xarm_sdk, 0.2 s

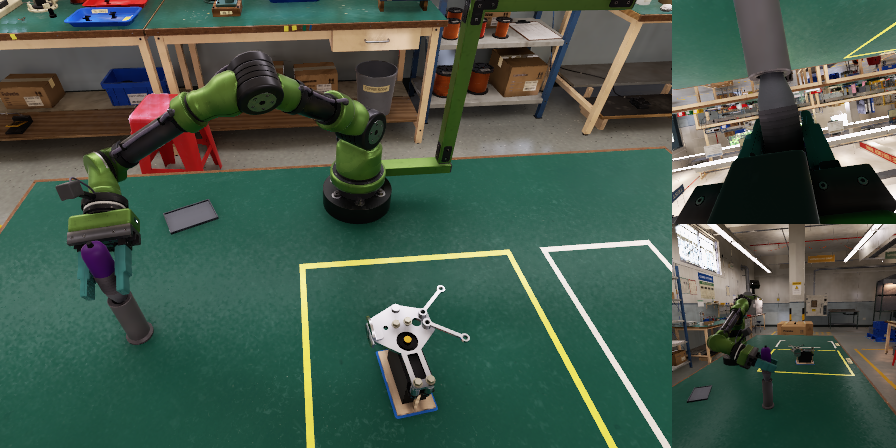R 365 -446 166, 91 12 -41, -13 99 1, 40. Camera 801 -128 683, -73 7 -68, 9 100 0
arm.set_servo_cartesian([365.4, -446.1, 165.5, 179.2, 66.0, -173.2])
arm.set_gripper_position(366)

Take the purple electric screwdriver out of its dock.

arm.set_servo_cartesian([364.6, -446.6, 203.4, 179.4, 66.1, -173.1])
arm.set_gripper_position(276)
